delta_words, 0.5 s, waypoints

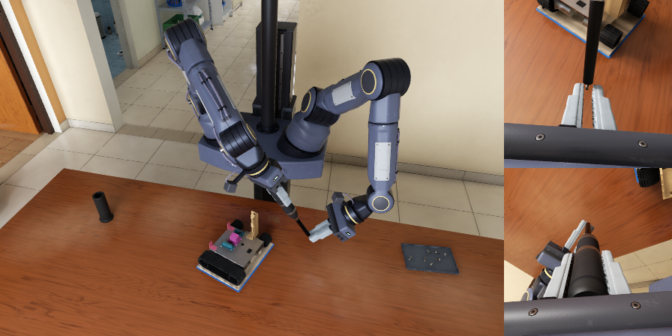R 71 672 708, 50 87 1, -55 31 77, 32. L 170 826 711, -74 67 -1, -2 -1 100, 9. Base. Camera 915, -1 62 78, 100 1 0

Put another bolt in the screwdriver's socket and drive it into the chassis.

R left 8 up 13 tipaway 0 close 32 L right 7 up 5 away 1 tipaway 0 open 1 B500500500
